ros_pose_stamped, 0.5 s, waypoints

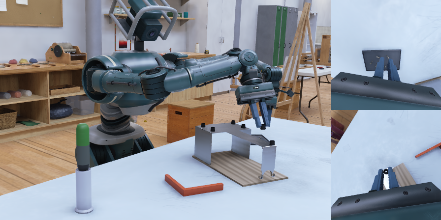R 641 -93 191, 45 -24 -86, -65 -74 -14, 14. L 445 359 81, -1 -3 -100, 50 -87 2, 12. Base. Camera 1180 -1194 465, -63 75 -20, 76 65 2
right_pose: {position: {x: 0.6413, y: -0.0926, z: 0.1907}, orientation: {x: 0.896, y: -0.356, z: 0.265, w: 0.029}}
right_gripper: {position: 0.0139}
left_pose: {position: {x: 0.4451, y: 0.3593, z: 0.0809}, orientation: {x: 0.966, y: 0.257, z: -0.011, w: 0.012}}
left_gripper: {position: 0.0117}
base: {forward: 0.0000, left: 0.0000, turn_left: 0.000}

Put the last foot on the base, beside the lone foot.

right_pose: {position: {x: 0.6472, y: -0.0911, z: 0.1617}, orientation: {x: 0.903, y: -0.326, z: 0.261, w: 0.100}}
right_gripper: {position: 0.0096}
left_pose: {position: {x: 0.4462, y: 0.3629, z: 0.0699}, orientation: {x: 0.966, y: 0.257, z: -0.005, w: 0.000}}
base: {forward: -0.0001, left: 0.0001, turn_left: 0.000}
